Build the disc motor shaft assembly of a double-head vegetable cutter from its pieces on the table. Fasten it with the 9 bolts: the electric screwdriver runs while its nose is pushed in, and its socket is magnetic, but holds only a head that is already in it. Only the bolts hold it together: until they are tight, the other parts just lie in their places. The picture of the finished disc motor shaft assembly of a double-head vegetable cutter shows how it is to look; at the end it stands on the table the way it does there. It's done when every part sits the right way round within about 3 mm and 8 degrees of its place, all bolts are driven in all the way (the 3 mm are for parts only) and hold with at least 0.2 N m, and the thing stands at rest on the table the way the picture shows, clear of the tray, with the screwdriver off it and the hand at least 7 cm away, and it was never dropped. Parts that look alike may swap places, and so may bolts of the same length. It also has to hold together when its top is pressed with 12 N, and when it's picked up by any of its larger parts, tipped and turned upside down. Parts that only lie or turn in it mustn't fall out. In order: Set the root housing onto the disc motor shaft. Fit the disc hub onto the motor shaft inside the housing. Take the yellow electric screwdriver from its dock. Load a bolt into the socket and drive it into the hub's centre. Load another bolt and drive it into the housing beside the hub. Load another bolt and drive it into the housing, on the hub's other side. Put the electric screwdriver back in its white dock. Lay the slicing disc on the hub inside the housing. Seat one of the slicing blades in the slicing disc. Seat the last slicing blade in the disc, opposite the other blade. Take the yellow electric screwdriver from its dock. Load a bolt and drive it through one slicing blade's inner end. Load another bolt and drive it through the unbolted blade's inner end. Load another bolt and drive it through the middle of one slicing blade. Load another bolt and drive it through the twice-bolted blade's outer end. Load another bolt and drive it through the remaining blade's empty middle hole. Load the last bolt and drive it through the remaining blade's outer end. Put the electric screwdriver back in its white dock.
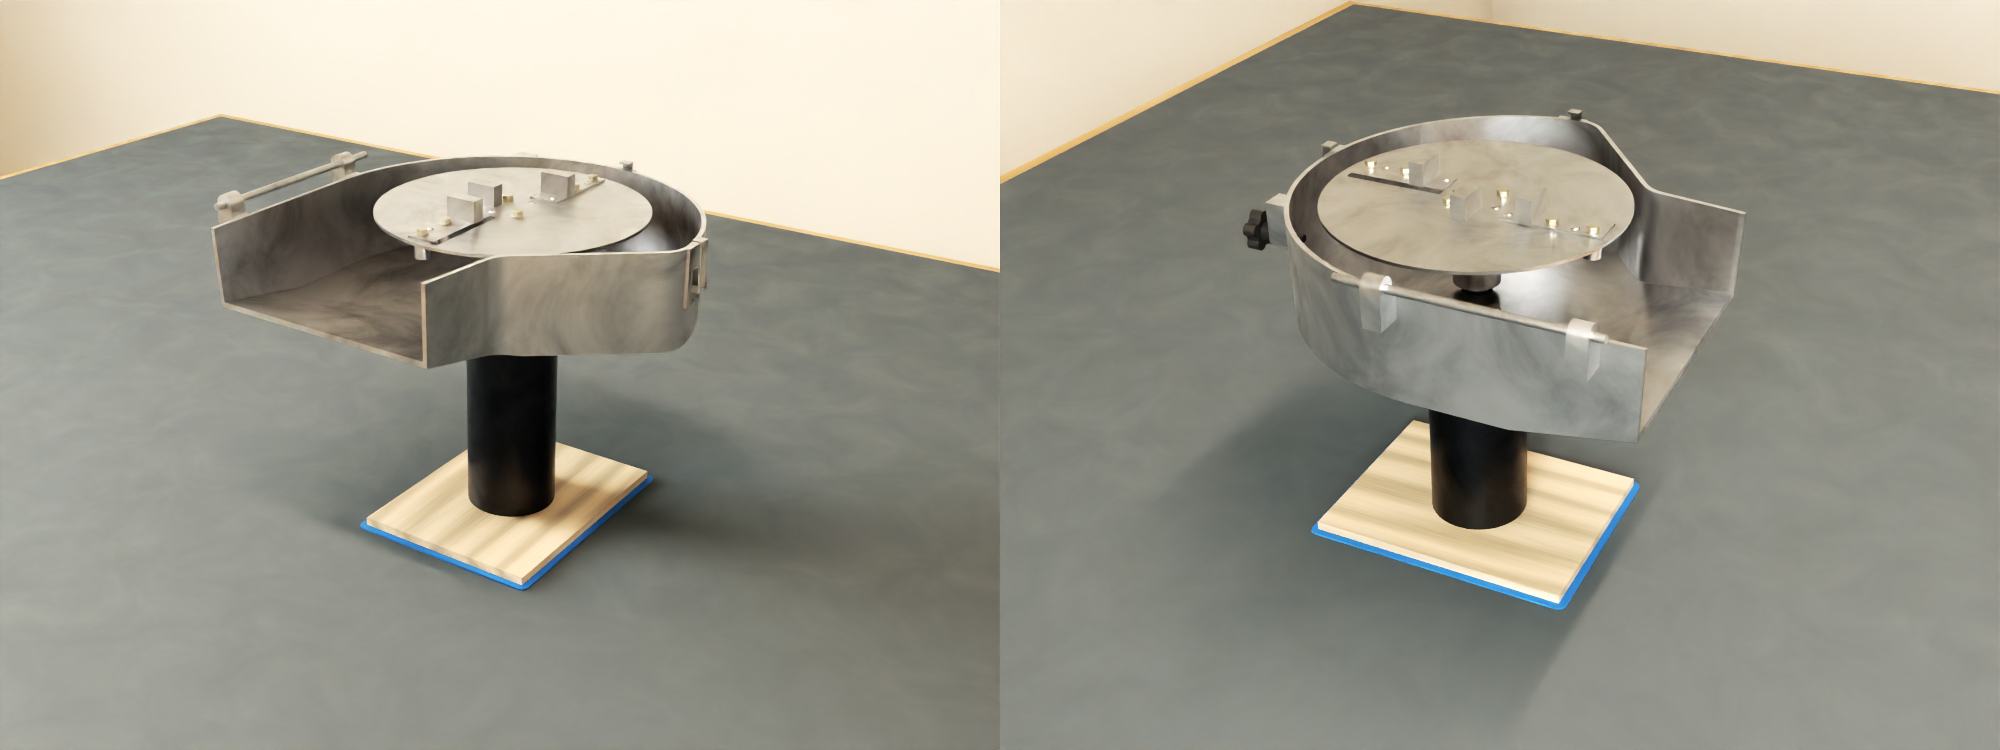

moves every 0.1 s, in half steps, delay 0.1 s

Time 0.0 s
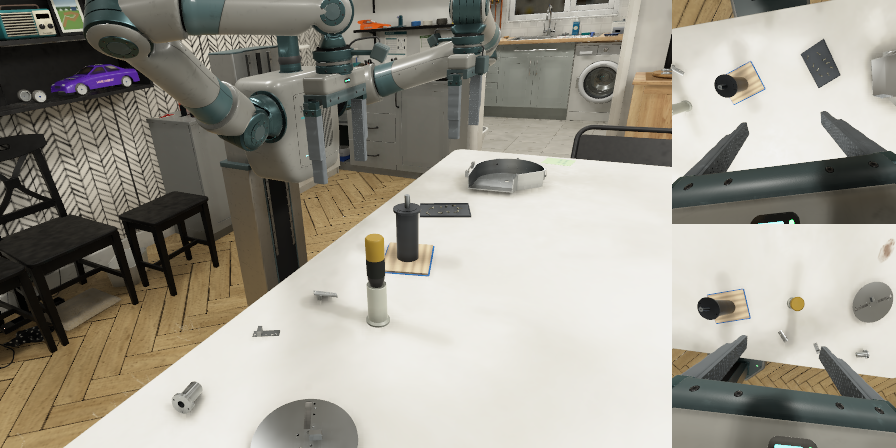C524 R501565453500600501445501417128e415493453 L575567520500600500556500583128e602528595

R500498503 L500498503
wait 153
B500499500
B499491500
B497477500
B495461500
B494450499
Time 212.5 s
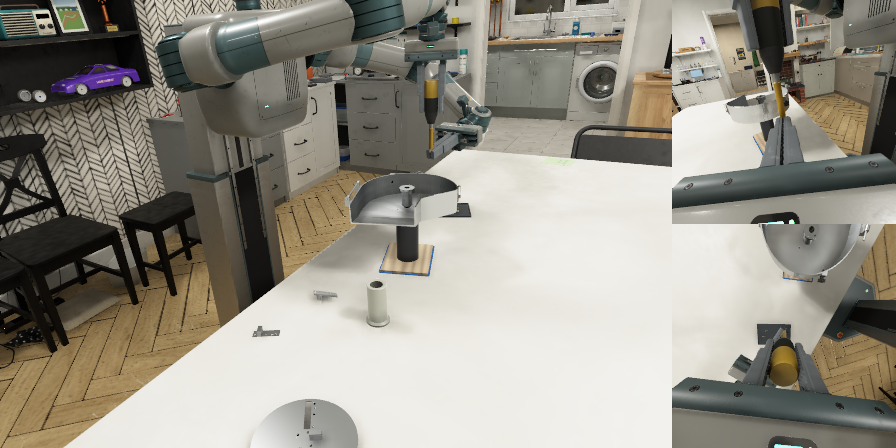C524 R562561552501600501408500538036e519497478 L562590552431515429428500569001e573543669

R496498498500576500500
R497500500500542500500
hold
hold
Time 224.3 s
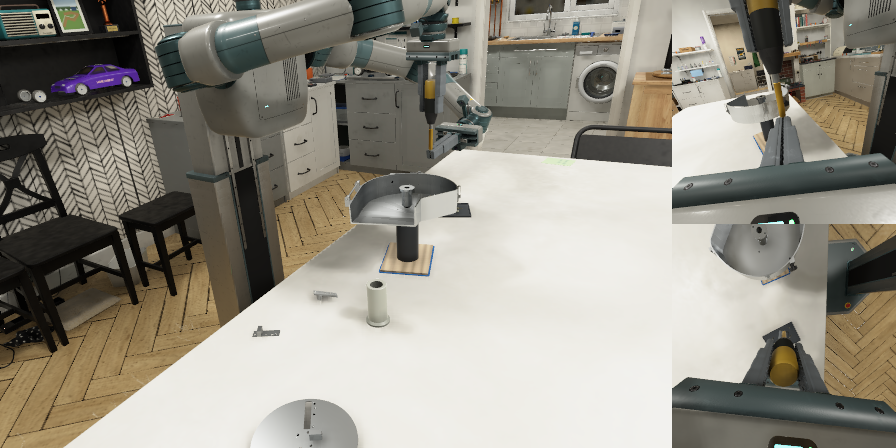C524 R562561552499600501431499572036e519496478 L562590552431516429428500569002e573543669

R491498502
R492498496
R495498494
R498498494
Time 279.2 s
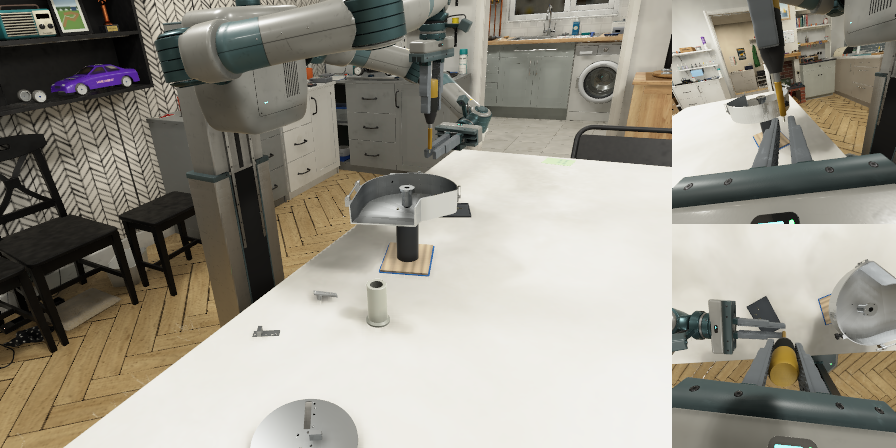C524 R562560552499600502428501431036e520500478 L562590552432515429428500569015e572544669

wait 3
R496494498
R496488498
R496482498
R497474500
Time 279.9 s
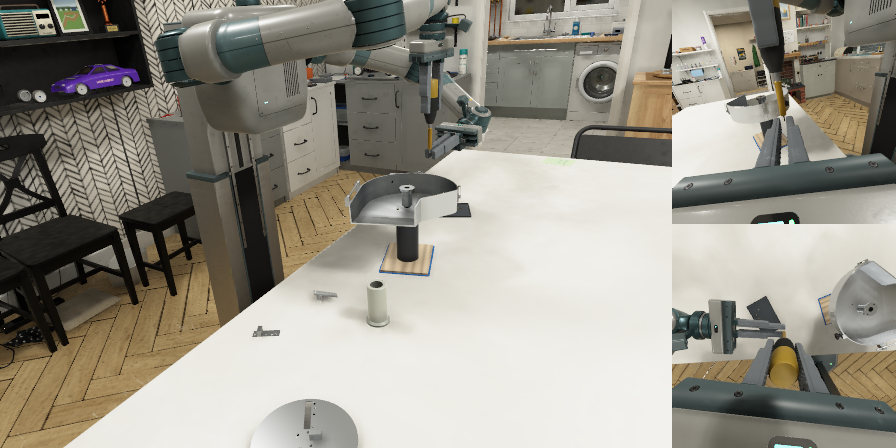C524 R562560552499600502428501431036e520500477 L562590552432515429428500569010e572544669

R497468500
R497468500
R496476498
hold
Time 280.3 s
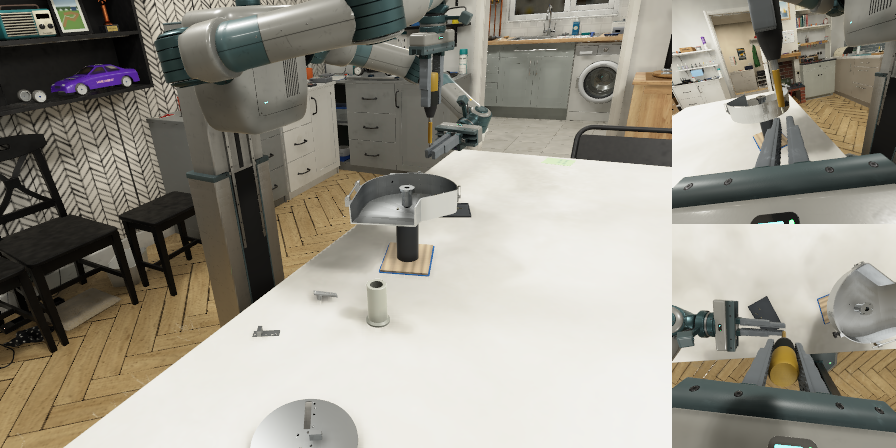C524 R562556552499600502428501431036e519498478 L562590552432515429428500569010e572544669

hold
hold
R496496501
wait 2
R494496492499504498500
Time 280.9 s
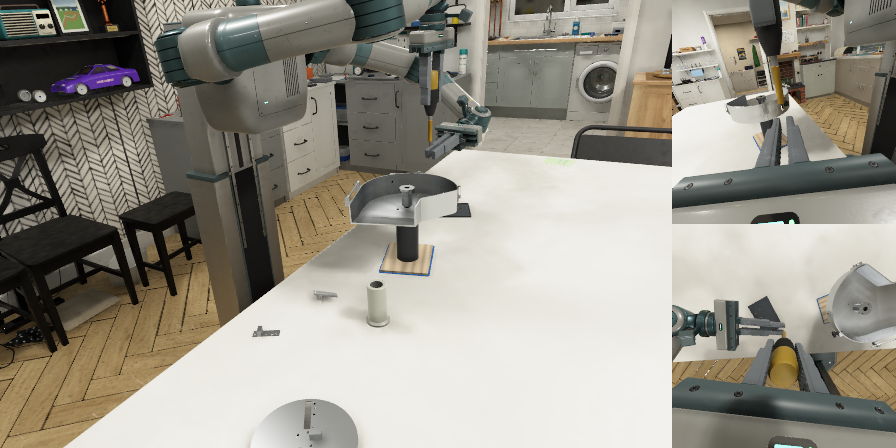C524 R562555552499600502428501431036e519497478 L562590552432515429428500569010e572544669

R487494470499514498500
R477492440500528500500
R465490408500542500500
R457490384501554502500
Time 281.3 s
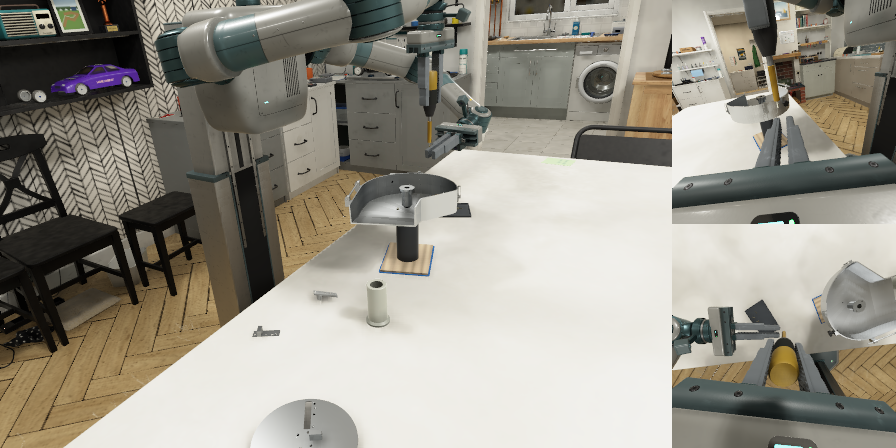C524 R560555547500600501422501438036e518496474 L562590552432515429428500569010e572544669

R451490374500560500500
R450494369500562500500
R448498369500562500500
R448506369498562501500e420500395
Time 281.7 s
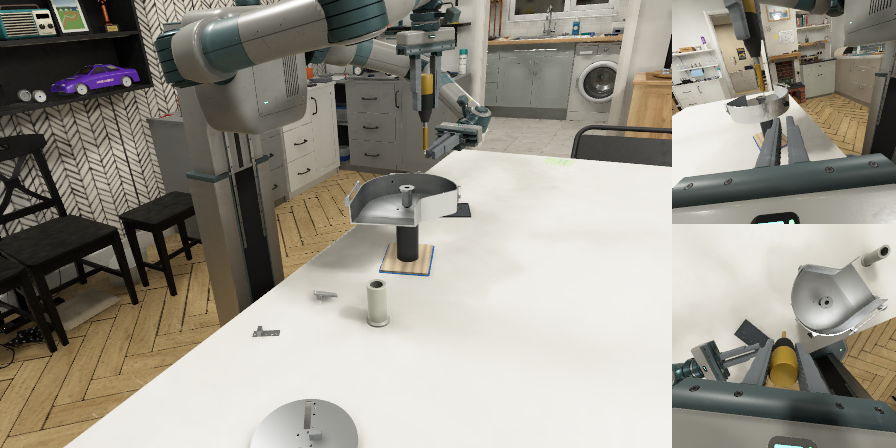C524 R553554526501600502406501467036e509496456 L562590552432515429428500569010e572544669

R449518370500562503500 Le504500495
R453532380500558503500
R464546407501546502500
R474558437500532500500
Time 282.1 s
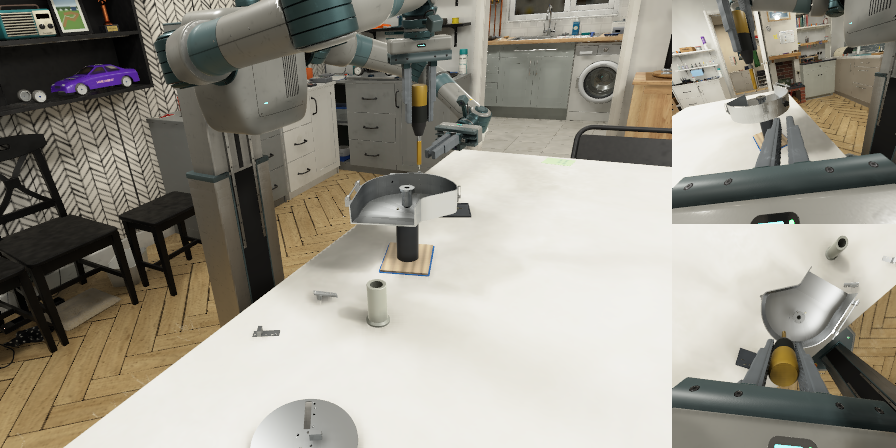C524 R546557506500600502400500500036e495496439 L562590552432515429428500569010e572543669

R486562468
R493560488
R495550496
R494536499500502500500
